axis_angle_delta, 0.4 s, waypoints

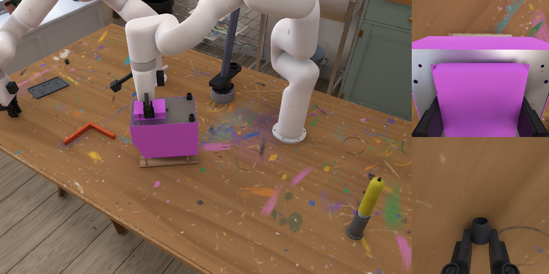R 562 -617 29, -7 11 -99, -87 -50 0, 19. L 424 -25 210, -2 -1 -100, -77 -64 2, 72. Camera 1132 648 928, -63 -41 -66, -55 84 1

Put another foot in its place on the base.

right position: 0.0 0.0 0.0; gripper: 0.0
left position: -0.2 0.1 -0.5; rotation: 0.38 0.92 0.04 1.1; gripper: 6.3
